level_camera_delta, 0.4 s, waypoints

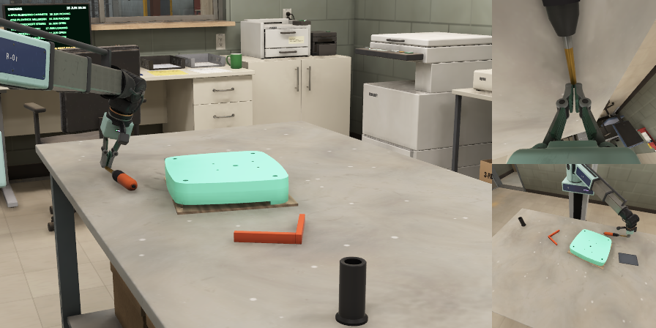R -384 442 1888, -34 92 19, -88 -24 -41, 2. Base. Camera 473, 0 23 97, 100 1 0

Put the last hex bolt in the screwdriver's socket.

R505502500481497533498 B500500500
